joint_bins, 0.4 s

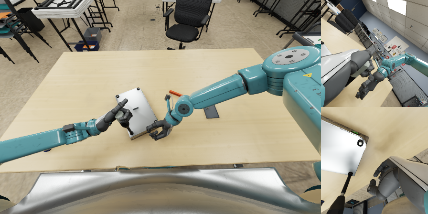R joints 90 21 -125 107 111 -26 151, 301 54 864, -21 94 -28, -26 -33 -91, 4, tips 18 33 106, 18 60 108, 7 44 74. L joints 35 67 -76 118 18 32 118, 311 96 987, -34 -94 6, -94 34 1, 0, tips 67 -94 80, 22 -39 75, 5 -36 73. Torso joints 326. Base. Head -1 58. Camera 130 -2 1367, 53 -1 -84, -2 -100 0

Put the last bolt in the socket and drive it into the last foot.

128 128 128 128 128 128 128 11 128 128 128 128 128 128 128 128 128 128 128 128 128 128 128 128 0 128 128 128 128 128 128 128 128 128 128 128 128 128 128 128
